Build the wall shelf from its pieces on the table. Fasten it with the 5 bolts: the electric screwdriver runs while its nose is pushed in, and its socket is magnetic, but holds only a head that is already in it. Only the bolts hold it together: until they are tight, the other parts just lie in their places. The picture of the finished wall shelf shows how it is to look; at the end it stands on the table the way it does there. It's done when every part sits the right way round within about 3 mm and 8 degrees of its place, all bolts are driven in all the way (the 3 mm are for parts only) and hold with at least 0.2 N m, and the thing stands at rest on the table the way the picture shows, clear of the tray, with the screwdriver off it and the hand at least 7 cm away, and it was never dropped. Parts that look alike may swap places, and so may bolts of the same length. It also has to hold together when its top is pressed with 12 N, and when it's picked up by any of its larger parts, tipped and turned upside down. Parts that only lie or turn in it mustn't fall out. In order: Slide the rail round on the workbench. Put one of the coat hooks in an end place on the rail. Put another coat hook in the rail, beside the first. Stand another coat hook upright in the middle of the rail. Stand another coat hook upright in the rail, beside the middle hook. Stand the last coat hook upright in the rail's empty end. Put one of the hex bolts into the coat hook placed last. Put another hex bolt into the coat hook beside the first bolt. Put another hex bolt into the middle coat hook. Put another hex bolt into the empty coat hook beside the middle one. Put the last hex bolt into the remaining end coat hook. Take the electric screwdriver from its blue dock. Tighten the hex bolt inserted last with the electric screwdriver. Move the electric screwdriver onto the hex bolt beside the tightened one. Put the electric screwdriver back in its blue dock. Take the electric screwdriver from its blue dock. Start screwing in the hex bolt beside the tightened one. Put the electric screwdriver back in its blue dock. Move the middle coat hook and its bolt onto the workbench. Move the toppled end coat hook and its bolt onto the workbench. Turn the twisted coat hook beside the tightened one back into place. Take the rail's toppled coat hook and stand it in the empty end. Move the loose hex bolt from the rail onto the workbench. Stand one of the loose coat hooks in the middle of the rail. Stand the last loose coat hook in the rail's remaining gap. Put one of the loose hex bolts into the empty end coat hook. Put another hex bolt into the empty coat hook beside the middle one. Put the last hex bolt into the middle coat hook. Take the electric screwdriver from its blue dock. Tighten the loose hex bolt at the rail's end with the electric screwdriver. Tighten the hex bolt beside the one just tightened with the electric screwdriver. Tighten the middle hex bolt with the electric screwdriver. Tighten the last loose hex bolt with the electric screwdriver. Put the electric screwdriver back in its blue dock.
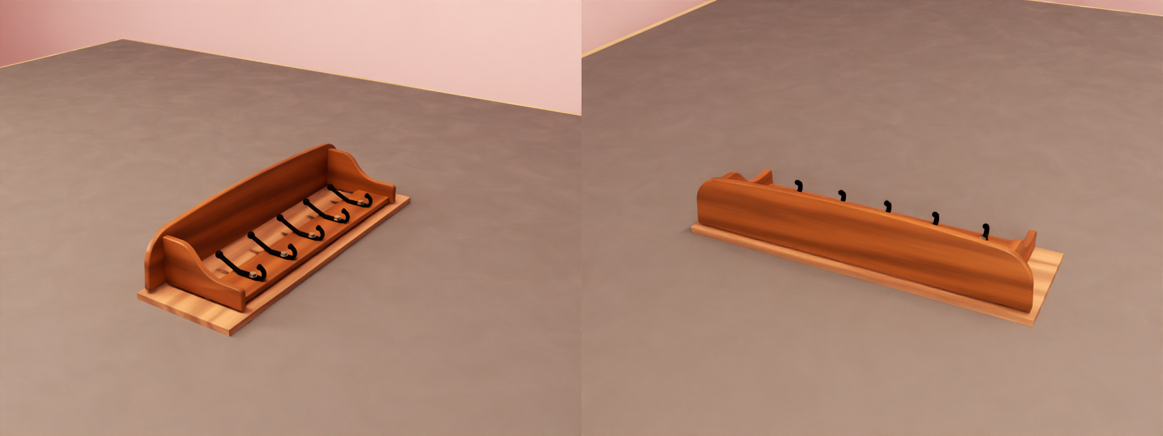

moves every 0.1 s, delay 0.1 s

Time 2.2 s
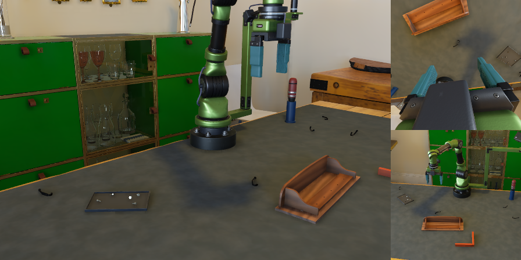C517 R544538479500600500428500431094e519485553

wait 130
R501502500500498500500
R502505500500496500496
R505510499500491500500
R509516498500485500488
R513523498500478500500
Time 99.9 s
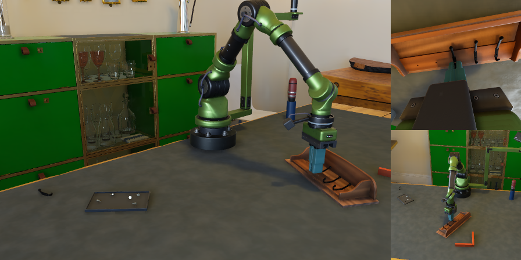C517 R582607488500600500527500404004e540500531

R500503500
hold
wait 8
R500501500
R500502500
R500503500
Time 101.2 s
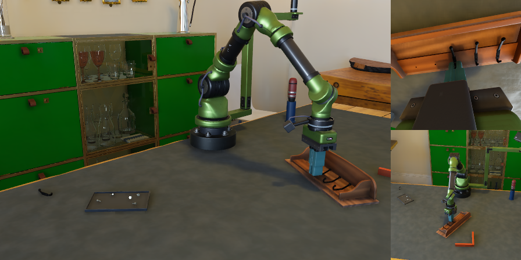C517 R582609488500600500527500404004e541500530

hold
R500501500
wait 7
R500501500500500500524
hold
hold
hold
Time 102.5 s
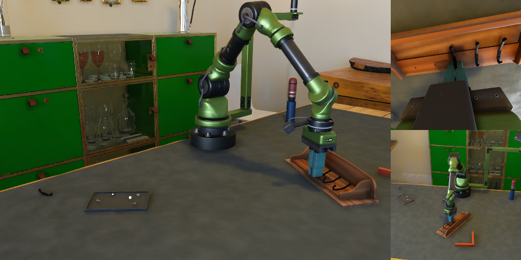C517 R582610488500600500527500404015e541501530

hold
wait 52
R500498500
R500496500
R500493501
R501489503500501500500
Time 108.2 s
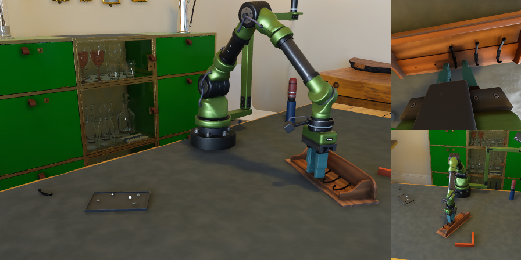C517 R582609488500600500527500404028e541500530

R503484508500503501500
R505480513499504503500
R507479520499506504500
R510479528500509505500
R513481535500511506500
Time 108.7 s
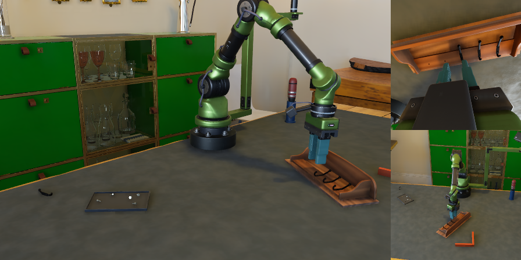C517 R584600494497600499521499402028e540496537

R516483540499513507505
R517486543500514508500
R517490545501514509503
R517492546501514509500
R518493546501515508500
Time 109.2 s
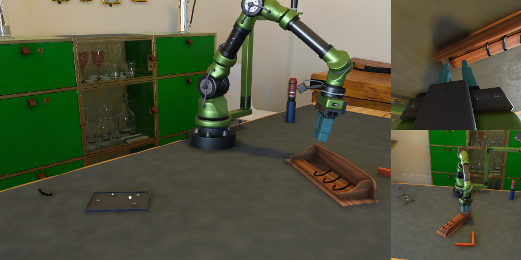C517 R592591516482598501496500400033e545493548

R518495546502515508500
R518496546502515508503
R518497546503515508500
R518498546504514507505
R518499546504514507500
